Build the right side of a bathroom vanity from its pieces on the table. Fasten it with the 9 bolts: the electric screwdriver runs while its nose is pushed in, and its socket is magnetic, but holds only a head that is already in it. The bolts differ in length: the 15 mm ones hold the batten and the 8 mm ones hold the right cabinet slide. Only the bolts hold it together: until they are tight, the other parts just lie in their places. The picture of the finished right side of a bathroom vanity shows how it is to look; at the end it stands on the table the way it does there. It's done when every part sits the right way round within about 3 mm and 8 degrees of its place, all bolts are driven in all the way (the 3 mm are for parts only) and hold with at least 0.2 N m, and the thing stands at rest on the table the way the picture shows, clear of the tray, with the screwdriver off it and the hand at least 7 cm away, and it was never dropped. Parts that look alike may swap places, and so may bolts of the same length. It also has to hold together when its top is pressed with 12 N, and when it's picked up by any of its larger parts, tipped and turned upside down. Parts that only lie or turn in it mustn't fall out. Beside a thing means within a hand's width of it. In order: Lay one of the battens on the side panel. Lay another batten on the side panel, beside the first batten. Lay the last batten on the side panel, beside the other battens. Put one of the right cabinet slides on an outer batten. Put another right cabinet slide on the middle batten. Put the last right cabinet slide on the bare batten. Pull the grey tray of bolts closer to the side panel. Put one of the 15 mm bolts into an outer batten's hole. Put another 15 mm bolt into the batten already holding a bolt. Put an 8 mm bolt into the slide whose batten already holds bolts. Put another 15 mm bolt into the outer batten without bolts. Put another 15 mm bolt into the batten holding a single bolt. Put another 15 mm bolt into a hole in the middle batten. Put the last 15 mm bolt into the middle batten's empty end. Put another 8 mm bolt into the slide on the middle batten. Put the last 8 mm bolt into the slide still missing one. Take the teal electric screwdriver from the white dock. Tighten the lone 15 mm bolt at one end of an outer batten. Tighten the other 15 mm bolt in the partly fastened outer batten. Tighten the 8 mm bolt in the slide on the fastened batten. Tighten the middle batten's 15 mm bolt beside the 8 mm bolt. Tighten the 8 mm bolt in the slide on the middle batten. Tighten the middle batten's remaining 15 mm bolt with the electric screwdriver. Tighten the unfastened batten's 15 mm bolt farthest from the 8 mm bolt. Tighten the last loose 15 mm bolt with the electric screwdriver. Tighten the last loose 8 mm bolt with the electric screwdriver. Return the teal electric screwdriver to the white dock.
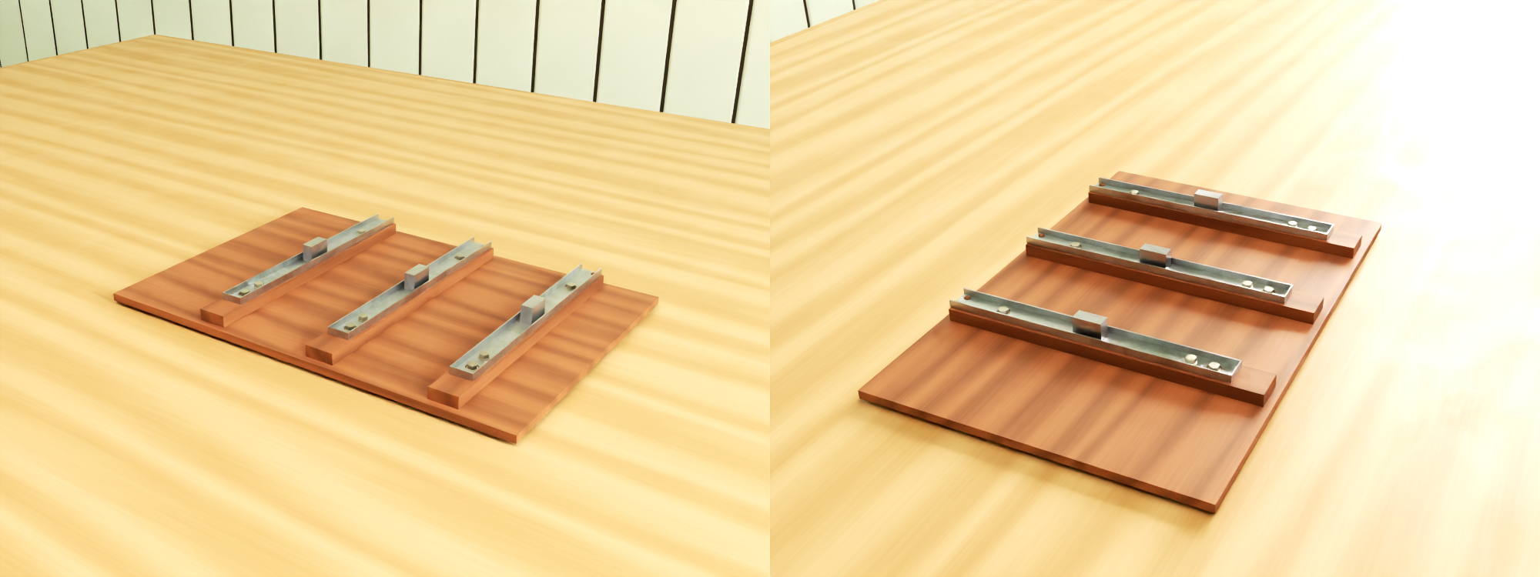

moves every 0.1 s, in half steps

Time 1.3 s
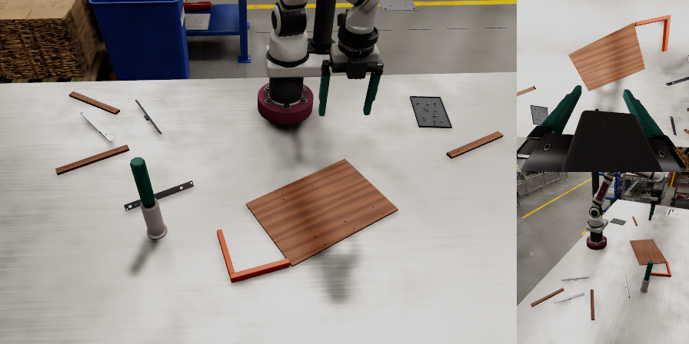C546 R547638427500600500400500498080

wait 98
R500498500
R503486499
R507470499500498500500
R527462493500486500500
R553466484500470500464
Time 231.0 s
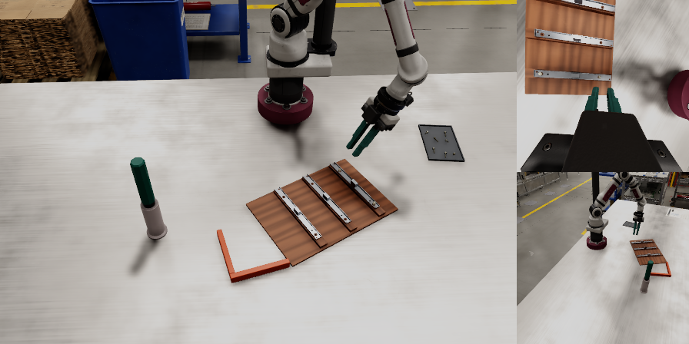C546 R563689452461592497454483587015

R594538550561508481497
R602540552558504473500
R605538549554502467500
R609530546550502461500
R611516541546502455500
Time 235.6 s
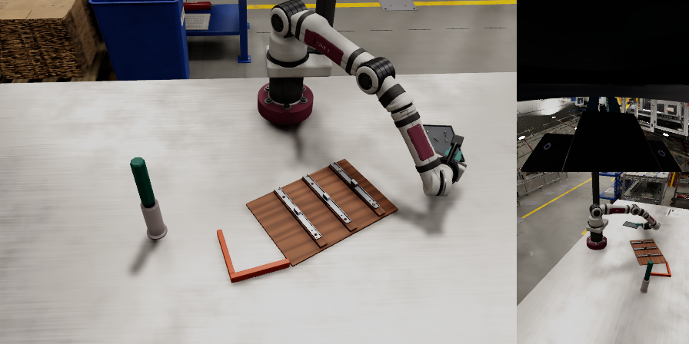C546 R638704467553536577420492559012

hold
hold
R500500500
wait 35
R498492499
R496476498497498501500
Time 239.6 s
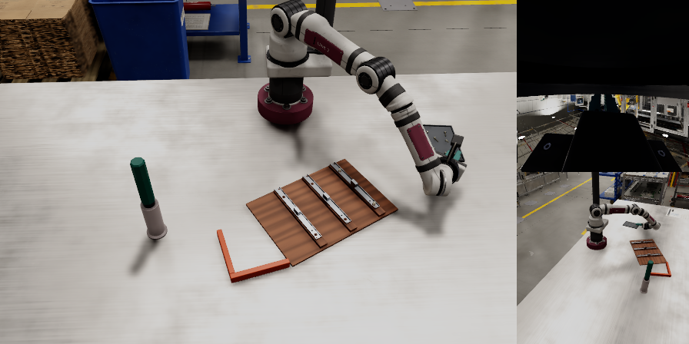C546 R638704467553537577420492559006

R482468487487496505500
R452474470470490513500
R425490453455484517500
R411506445450480519500
R407512443450478519500
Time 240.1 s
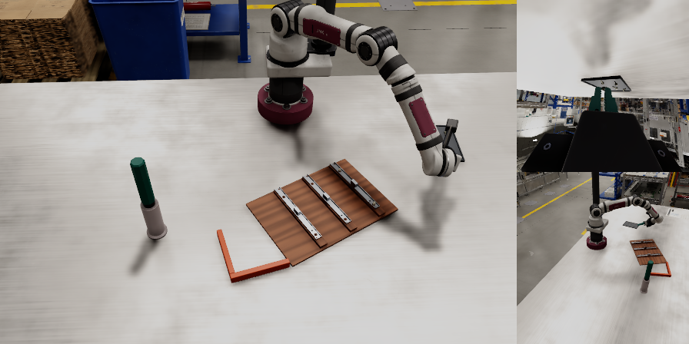C546 R625700459542561567415500553006

R404510440450478519500
R401504438451478517500
R400500436453476516500
R400498436455474517500
R404494435455474517500
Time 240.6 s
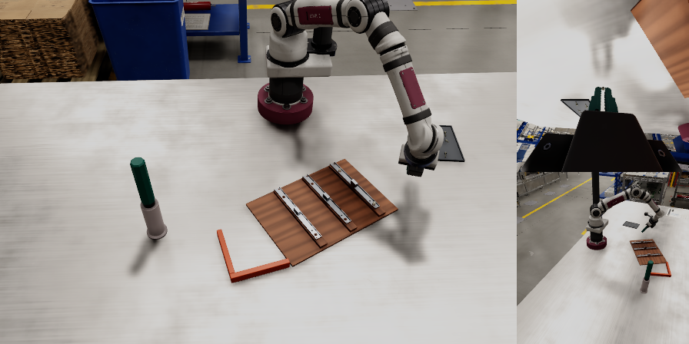C546 R600700443521589541406507534006

R405486438456474515500
R409478440458472516500
R412476443460470517500
R417484445460470515500
R432498456466476511500
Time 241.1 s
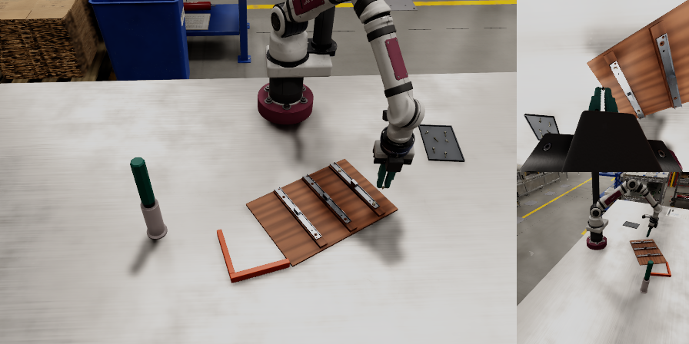C546 R577696428504599509400503508006

R458516472479484508500
R480522487490492507500
R492516494
hold
hold
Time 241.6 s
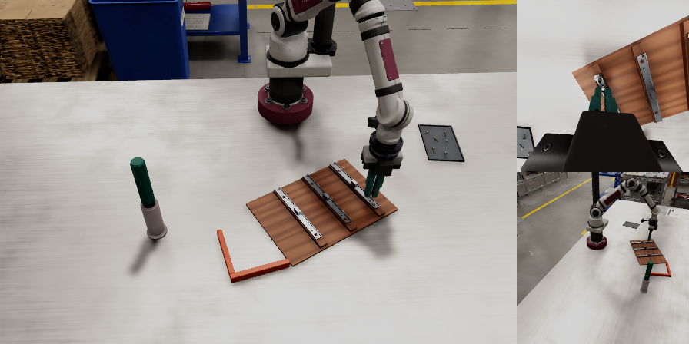C546 R571699425500600500400500500006

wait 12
R502504501
R502510501
R500512500
R500508500
R500506500
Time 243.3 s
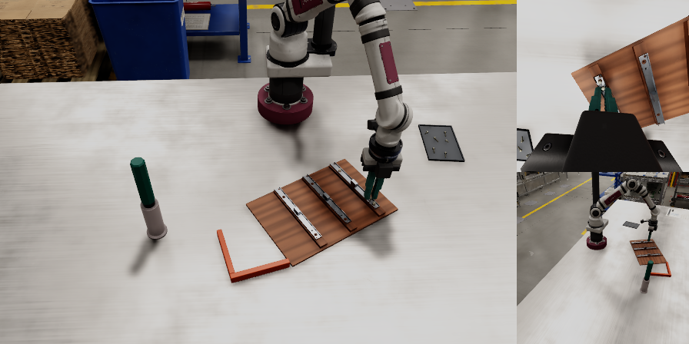C546 R572701425500600500400500500006

R500504500
R498504499
hold
hold
hold
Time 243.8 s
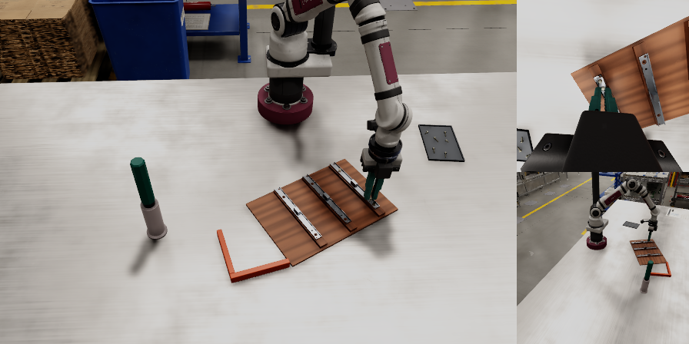C546 R572701425500600500400500500006

hold
hold
hold
hold
hold
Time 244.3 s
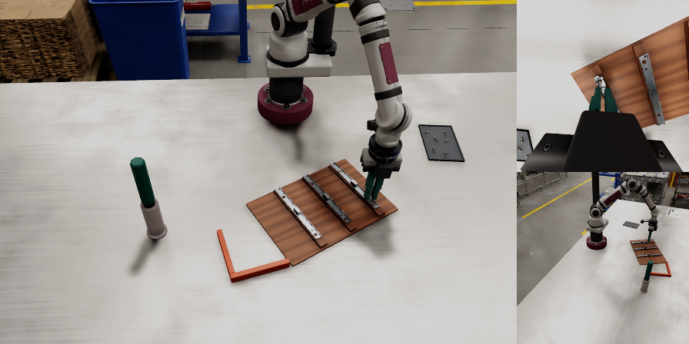C546 R572701425500600500400500500006

hold
R499504497
hold
R501502498
R502500501
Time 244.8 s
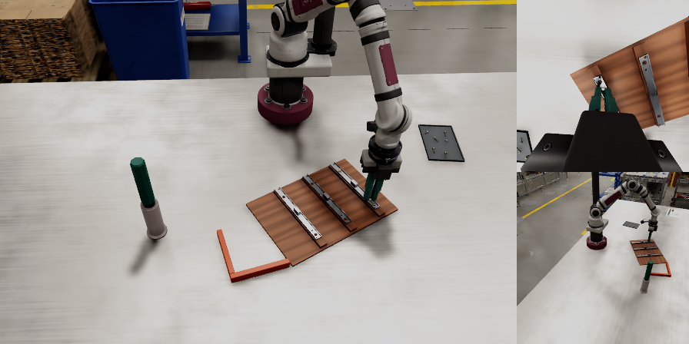C546 R572702424500600500400500500006

R503498503
hold
R499500502
hold
hold
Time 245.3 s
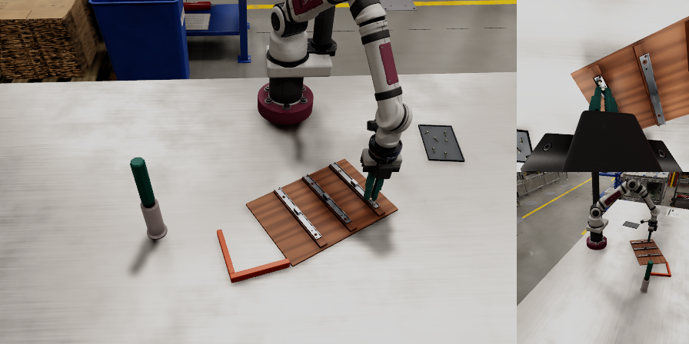C546 R572701425500600499400500500006

hold
hold
hold
hold
hold
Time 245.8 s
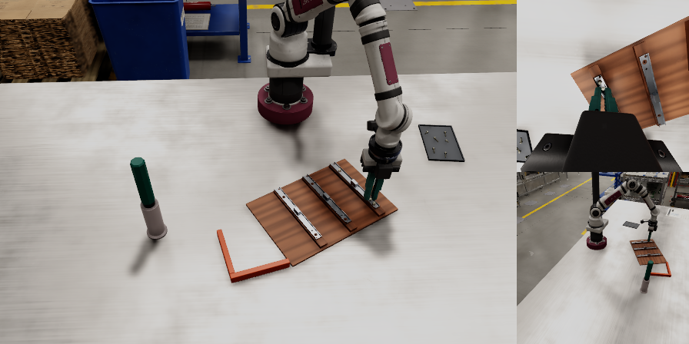C546 R572702425500600499400500500006

hold
hold
hold
hold
R500502500500500500514
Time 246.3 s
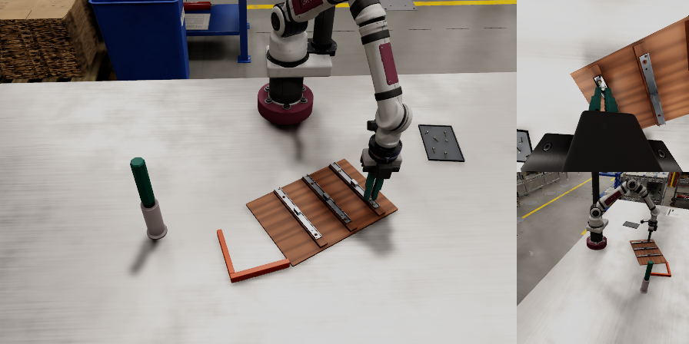C546 R572702425500600500400500500006

R499502502500500500504
hold
R500500500
hold
hold
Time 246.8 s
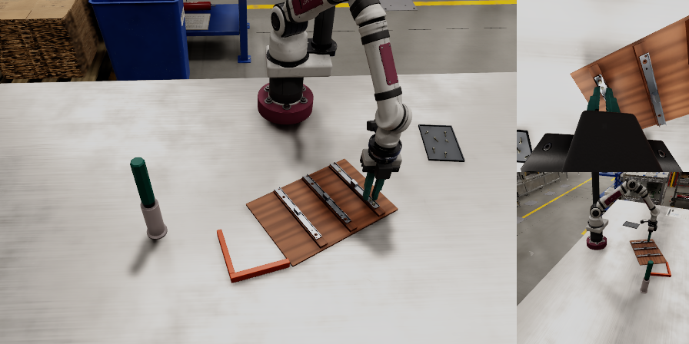C546 R572702425500600500400500500010

hold
hold
hold
hold
hold
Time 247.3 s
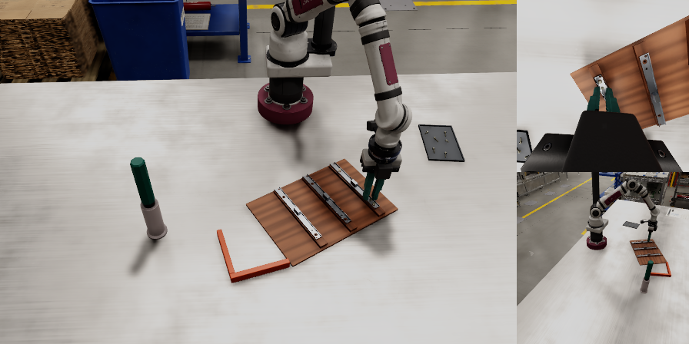C546 R572702425500600500400500500010

hold
hold
hold
hold
hold
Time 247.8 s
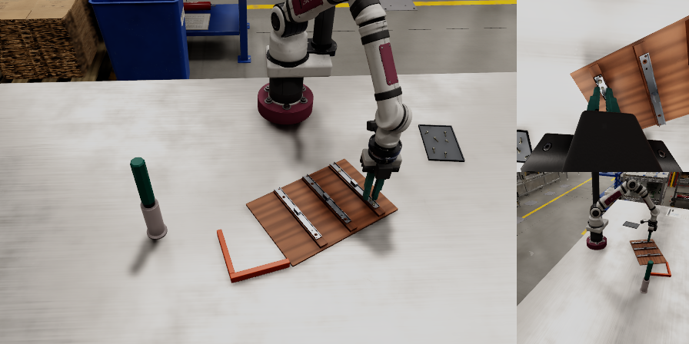C546 R572702425500600500400500500010

hold
hold
hold
hold
hold
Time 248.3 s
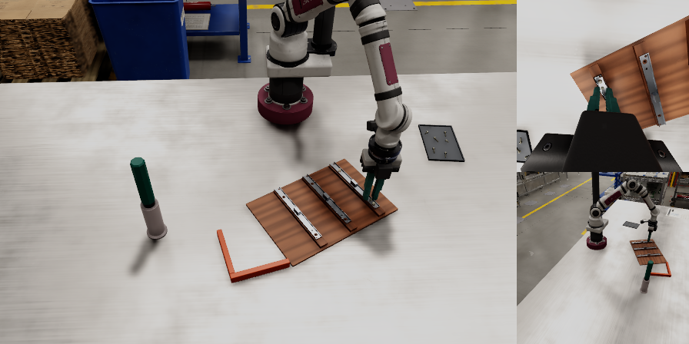C546 R572702425500600500400500500010

hold
hold
hold
hold
hold
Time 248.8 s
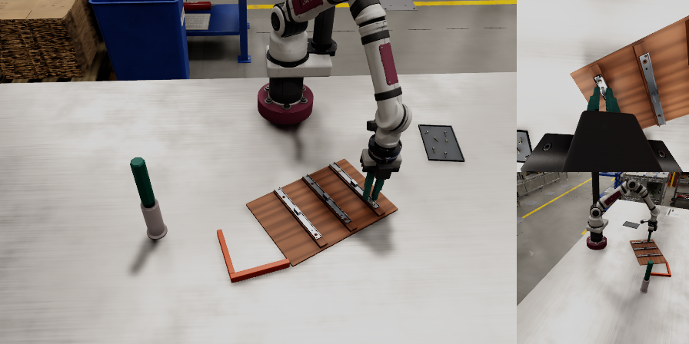C546 R572702425500600500400500500010

hold
hold
hold
hold
hold
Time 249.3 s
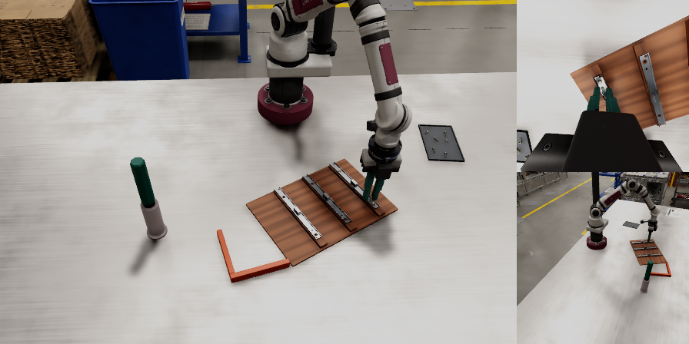C546 R572702425500600500400500500010

hold
hold
hold
hold
hold
hold
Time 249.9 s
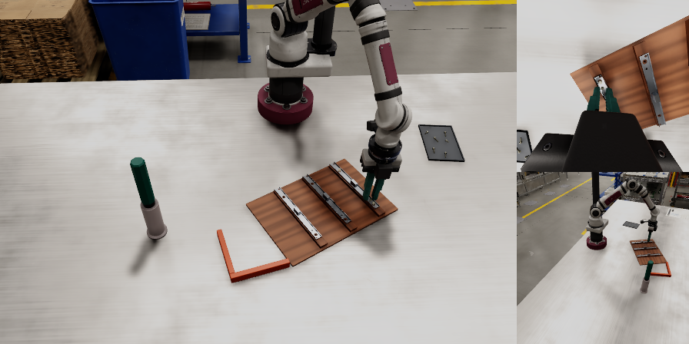C546 R572702425500600500400500500010

hold
hold
hold
hold
hold
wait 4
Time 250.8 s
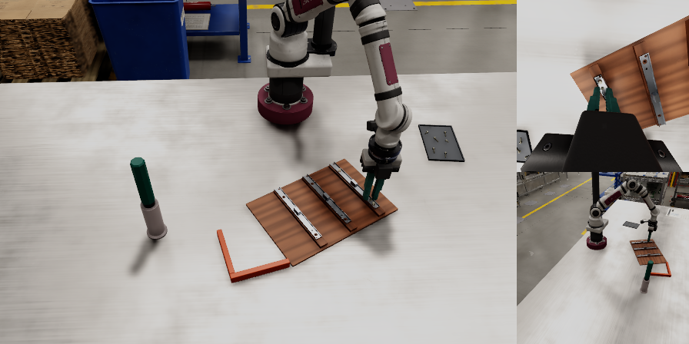C546 R572702425500600500400500500010

hold
hold
hold
hold
hold
hold
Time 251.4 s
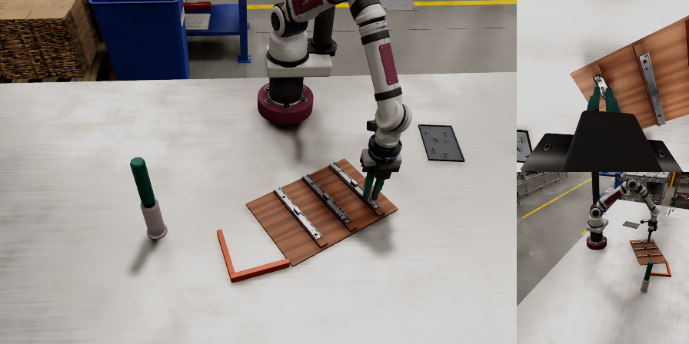C546 R572702425500600500400500500010

hold
hold
hold
hold
hold
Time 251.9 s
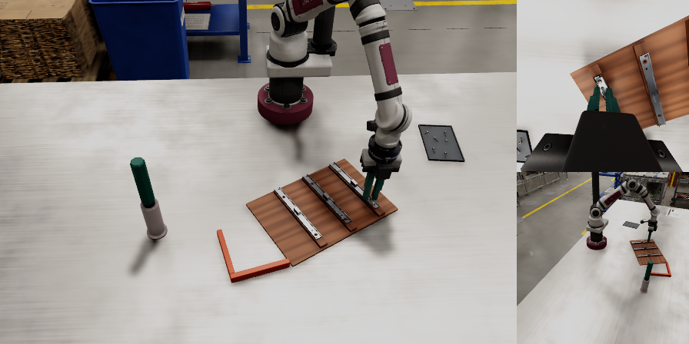C546 R572702425500600500400500500010

hold
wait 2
R500494500
R502478501
R514464504501500498511
R535454509502504496500
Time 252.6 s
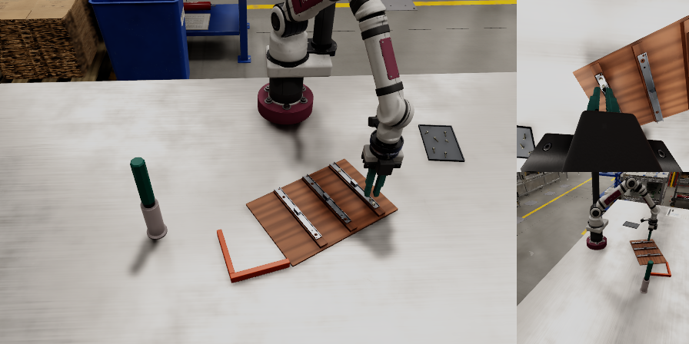C546 R573698425500600500400500500010

R560458518503508497500
R579474529505510498500
R590492538508510497500
R590506544509510495500
R588510548509510495500
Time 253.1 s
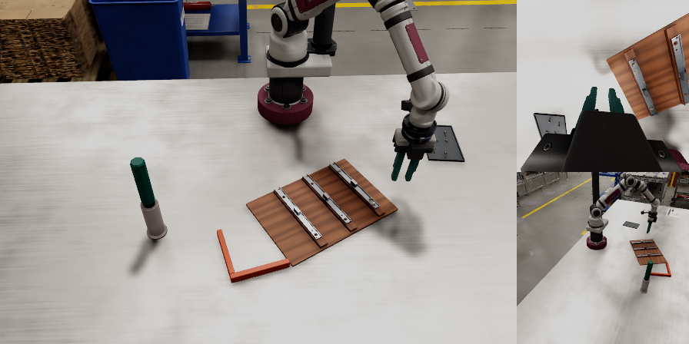C546 R592692433502600504400502508021

R584512548508510497500
R583508550508510497500
R580504556508510497500
R578502561511510496500
R575502568510510498500
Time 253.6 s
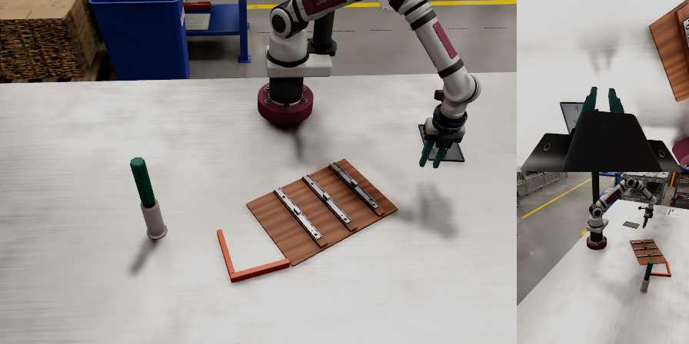C546 R613694446504599511402502517021

R571504571510510498500
R565508571509508500500
R558516567509508500500
R552524560509506500500
R542532547507506499500
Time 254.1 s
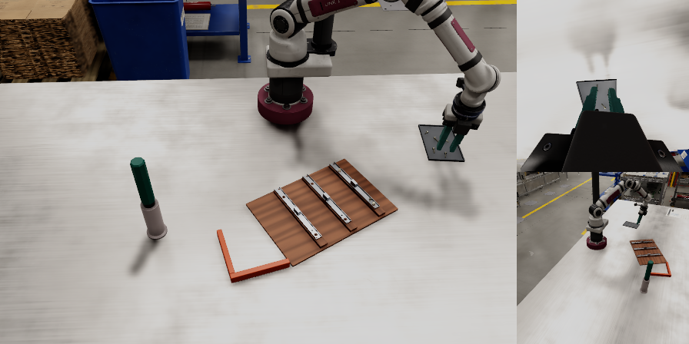C546 R629697463504598517403499525021

R526536529
R512532512
hold
hold
R500500500
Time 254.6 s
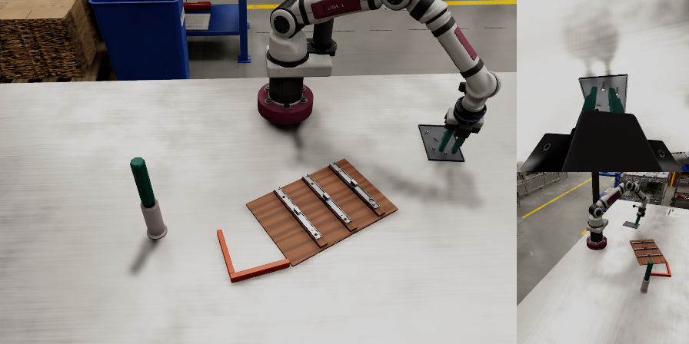C546 R632703467504598519403499526021

hold
hold
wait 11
R500506500
R498512499500496500500
R498514499
